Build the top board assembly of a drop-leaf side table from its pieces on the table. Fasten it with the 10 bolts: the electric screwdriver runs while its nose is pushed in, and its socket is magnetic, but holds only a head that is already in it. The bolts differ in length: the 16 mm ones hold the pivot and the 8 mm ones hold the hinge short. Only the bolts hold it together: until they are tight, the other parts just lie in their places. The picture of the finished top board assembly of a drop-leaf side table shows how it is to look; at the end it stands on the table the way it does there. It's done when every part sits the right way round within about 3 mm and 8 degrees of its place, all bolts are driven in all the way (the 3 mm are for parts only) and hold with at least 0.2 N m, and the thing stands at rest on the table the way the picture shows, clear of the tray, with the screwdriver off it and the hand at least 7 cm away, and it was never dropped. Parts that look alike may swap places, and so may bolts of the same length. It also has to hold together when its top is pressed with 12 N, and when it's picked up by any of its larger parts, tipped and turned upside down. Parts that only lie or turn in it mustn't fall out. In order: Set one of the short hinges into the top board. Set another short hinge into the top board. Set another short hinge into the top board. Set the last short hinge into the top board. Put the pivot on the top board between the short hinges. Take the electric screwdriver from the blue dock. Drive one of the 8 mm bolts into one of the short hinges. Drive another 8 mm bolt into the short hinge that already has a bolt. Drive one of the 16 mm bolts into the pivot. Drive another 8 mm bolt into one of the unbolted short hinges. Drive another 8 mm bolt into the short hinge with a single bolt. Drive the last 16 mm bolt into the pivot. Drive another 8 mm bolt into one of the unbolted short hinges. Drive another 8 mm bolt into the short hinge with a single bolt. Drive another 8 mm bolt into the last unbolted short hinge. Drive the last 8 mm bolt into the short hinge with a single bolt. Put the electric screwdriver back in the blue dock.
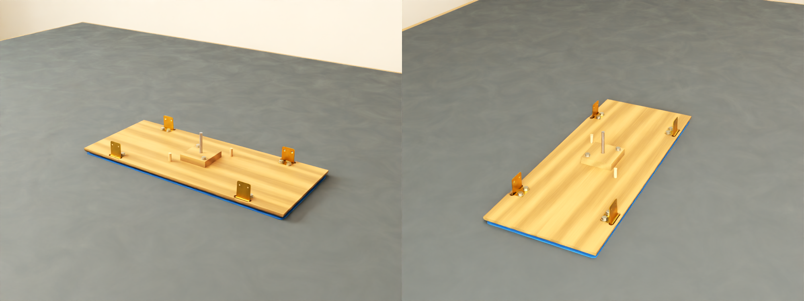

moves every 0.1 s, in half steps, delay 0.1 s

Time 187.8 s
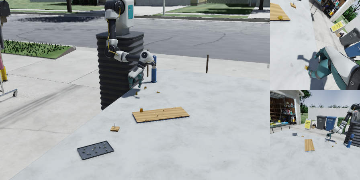C521 R500658682501600501417501445032t515514625i515579625m506543574r490540566l479539560e459611747

hold
hold
hold
hold
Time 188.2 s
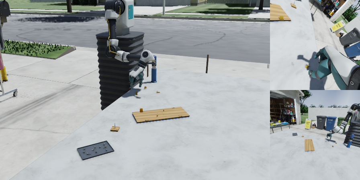C521 R500658682501600501417501445032t515514625i515579625m506543574r490540566l479539560e459611747

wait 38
R502506502498498500500t500503500i500497500
R504522502498494500500t500507499i500493499m500500498r500500499l500501498
R504534502498494500500t501511499i501490499m500500497r500500497l501500497
R502534500498494500500t501512498i501489498m500500497l501500497
R502530500t500508499m500500497r500500497l501500497
